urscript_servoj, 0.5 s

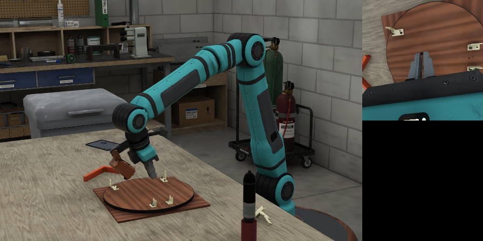R joints -18 13 99 -4 93 15, 645 179 81, -37 -20 -91, -11 98 -17, 6. Camera 1220 1724 644, -39 -89 -23, -91 41 -2
servoj([-0.3215, 0.2250, 1.7273, -0.0675, 1.6262, 0.2627])
rq_move(241)

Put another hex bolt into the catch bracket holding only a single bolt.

servoj([-0.4562, 0.2600, 1.6729, -0.0258, 1.5771, 0.0118])
rq_move(247)
